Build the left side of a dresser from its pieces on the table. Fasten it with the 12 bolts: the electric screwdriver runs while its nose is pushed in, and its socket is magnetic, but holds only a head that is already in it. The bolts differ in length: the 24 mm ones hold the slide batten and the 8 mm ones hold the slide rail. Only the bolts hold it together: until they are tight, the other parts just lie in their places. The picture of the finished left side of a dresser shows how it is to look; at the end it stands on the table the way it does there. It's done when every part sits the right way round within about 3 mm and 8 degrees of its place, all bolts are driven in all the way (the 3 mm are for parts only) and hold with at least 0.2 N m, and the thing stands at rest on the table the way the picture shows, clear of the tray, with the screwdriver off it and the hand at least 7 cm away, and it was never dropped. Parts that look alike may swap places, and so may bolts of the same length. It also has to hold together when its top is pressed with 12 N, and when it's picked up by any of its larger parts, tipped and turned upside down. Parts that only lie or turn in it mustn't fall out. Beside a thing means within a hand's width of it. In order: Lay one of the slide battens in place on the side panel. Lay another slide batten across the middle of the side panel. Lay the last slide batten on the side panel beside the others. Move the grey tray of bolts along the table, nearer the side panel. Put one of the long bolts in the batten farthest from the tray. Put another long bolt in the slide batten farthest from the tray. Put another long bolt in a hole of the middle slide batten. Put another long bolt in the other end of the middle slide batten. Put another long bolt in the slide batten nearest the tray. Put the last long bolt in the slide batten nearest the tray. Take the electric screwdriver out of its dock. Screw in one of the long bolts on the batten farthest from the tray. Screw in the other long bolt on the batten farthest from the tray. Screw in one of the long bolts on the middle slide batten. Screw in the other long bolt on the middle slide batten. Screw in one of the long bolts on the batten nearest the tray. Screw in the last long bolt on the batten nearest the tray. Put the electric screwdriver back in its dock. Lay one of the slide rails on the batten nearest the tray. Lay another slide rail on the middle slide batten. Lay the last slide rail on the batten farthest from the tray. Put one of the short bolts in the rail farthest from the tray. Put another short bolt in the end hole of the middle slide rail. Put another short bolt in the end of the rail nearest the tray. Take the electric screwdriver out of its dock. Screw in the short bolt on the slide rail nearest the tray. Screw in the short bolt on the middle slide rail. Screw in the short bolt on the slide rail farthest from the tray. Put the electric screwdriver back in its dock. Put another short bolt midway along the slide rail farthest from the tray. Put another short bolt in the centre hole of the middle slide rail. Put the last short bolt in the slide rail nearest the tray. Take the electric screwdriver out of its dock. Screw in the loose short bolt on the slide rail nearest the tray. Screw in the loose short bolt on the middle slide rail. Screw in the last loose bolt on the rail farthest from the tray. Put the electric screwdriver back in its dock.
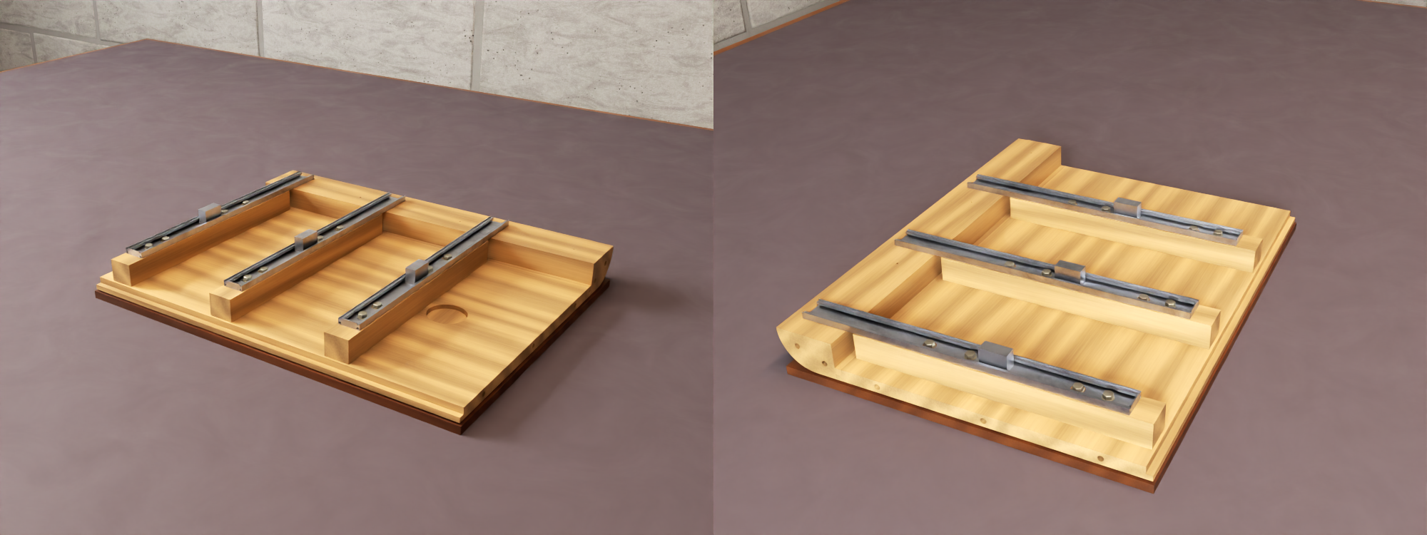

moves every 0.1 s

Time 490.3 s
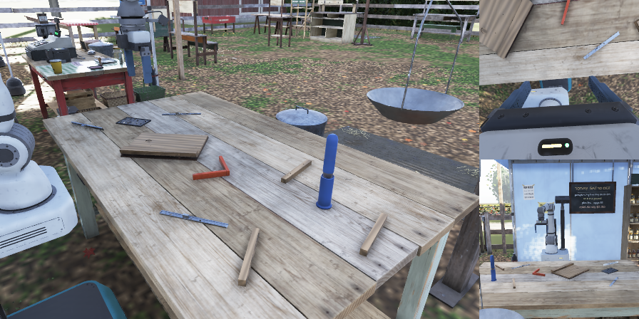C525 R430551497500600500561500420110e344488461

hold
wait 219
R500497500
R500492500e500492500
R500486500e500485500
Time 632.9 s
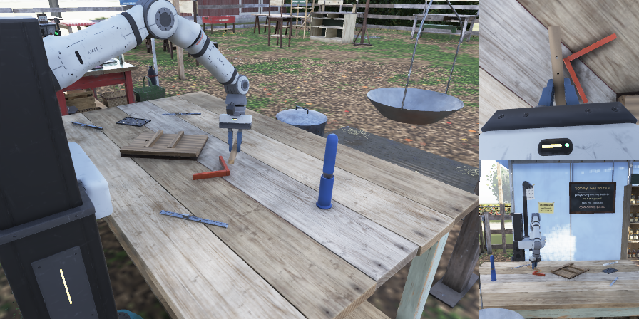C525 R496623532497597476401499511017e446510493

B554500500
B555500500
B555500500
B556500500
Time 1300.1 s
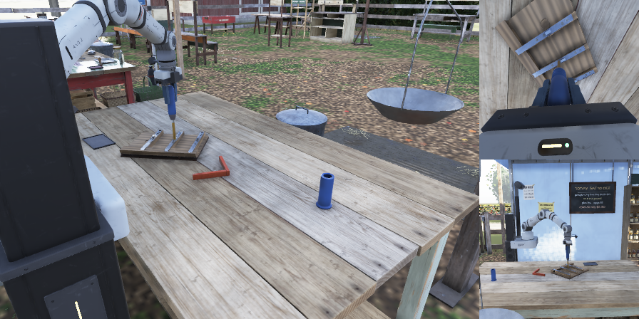C525 R433593582500600501552499586032e413502496

hold
hold
R500500499499501500500
R500500499499510500500
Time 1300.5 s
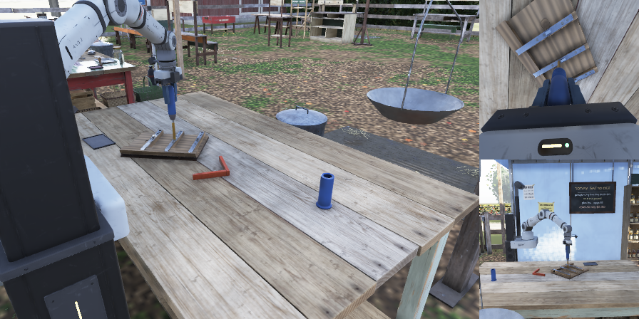C525 R433593582500600501554499584032e413502496

R500500500499520501500
R499500500499525501500
R499500500499526500500
R499500499499526500500
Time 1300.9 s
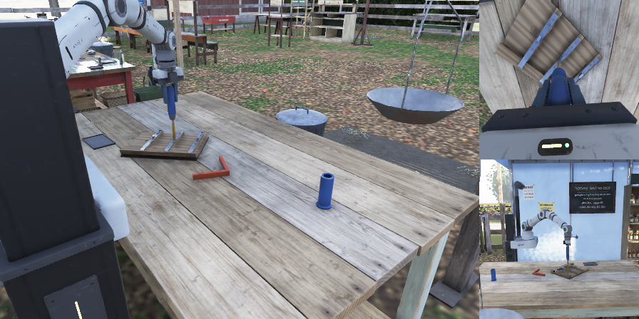C525 R433593582501600501581499559032e413503496

R500500499500525500500
R500500499500525501500
R500500500499525501500
R500500500499525500500
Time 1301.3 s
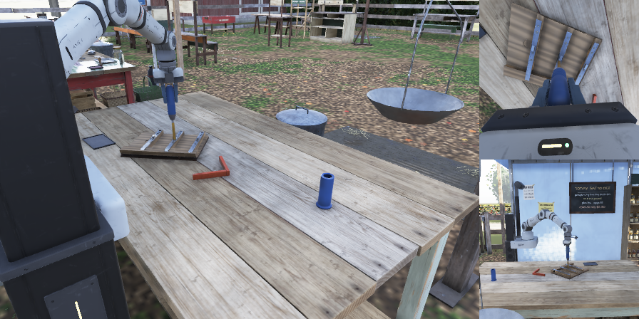C525 R433593582500600501597500525032e413503496

R500500500499525500500
R500500499499525500500
R500500499500524500500
R500500499500515500500
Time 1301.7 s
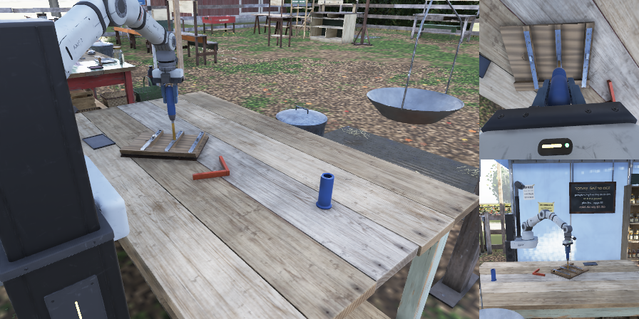C525 R433593582501600500599499489032e413503497

R500499501500505500500
hold
R500500501
R500500500
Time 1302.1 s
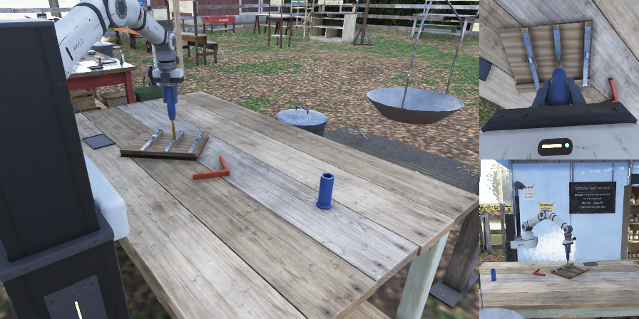C525 R433593582501600500599499488032e413504497

hold
hold
hold
hold
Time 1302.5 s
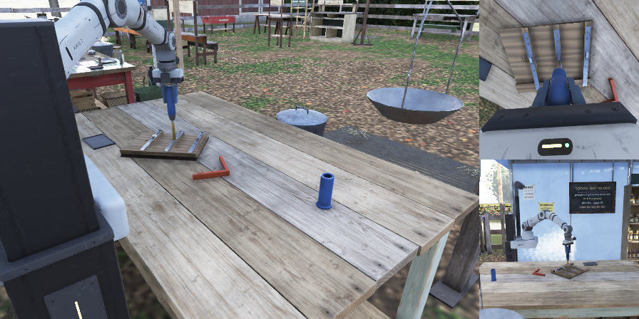C525 R433593582501600500599499488032e413503497

hold
hold
hold
R500502500
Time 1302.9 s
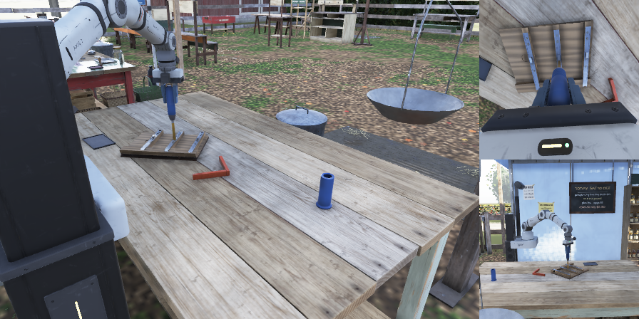C525 R433593582501600500599499488032e413503497

R500504500
R500507500
R500509501
R500509501
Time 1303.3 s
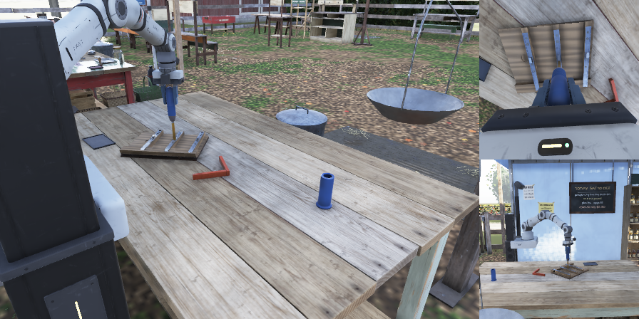C525 R433594582501600500599499488032e413504497

hold
hold
R500508500
hold
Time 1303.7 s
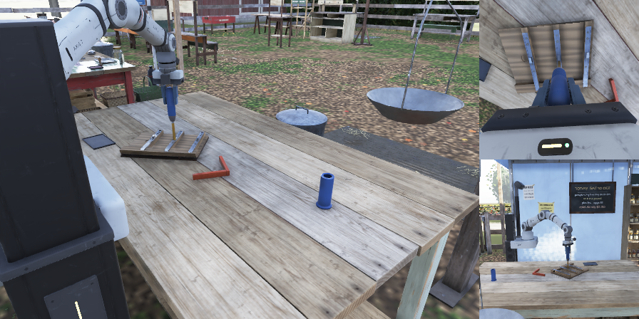C525 R433594582501600500599499488032e413504497

hold
R500508501
hold
R500508500
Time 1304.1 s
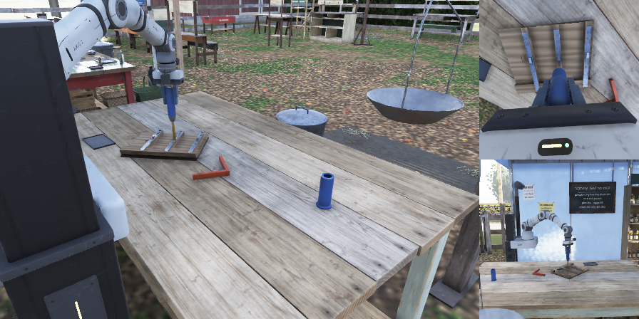C525 R433595582501600500599499488032e413505497

hold
R500509500
hold
hold
